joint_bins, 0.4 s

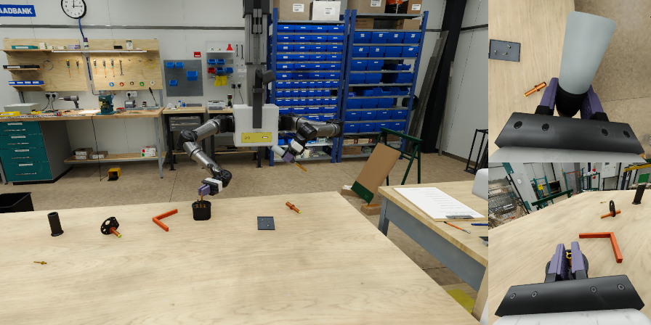R joints 87 37 -119 88 2 -89 -60, 684 -346 121, 78 -63 -6, -63 -78 1, 10. L joints 92 35 -85 86 -62 73 -51, 573 92 243, -10 -57 -82, -98 18 0, 37. Torso joints 233. Base. Camera 1960 -249 689, -95 8 -32, 9 100 -1

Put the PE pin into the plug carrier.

124 127 128 124 126 129 130 0 128 128 128 128 128 128 128 0 128 128 128 128
